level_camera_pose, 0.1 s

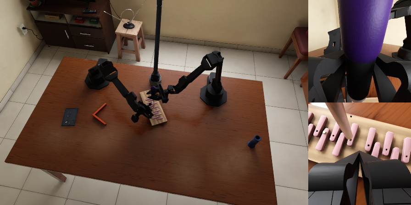R -34 1366 830, 45 82 36, 63 0 -78, 0. L -48 1202 854, -97 -1 -26, -26 1 97, 29. Camera 1395, -1 83 55, 100 1 0
R492841458545582536563500422000 L488801464403499474474501597029

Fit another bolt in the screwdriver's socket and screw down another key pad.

R491841458545582536563500422000 L488801464403499474474501597019
